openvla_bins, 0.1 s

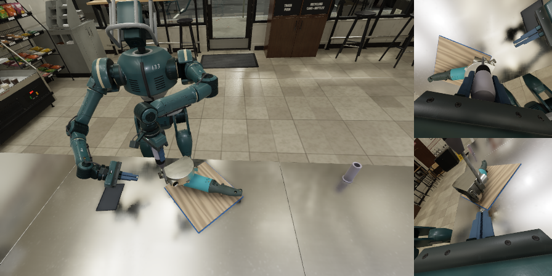R -334 186 923, 90 23 36, -2 86 -51, 2. L -196 71 806, 5 74 67, -73 -43 53, 38. Base. Camera 1618, -6 -74 -67

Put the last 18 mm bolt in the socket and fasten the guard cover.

132 128 127 111 128 120 7 128 128 128 128 128 128 0 128 128 128
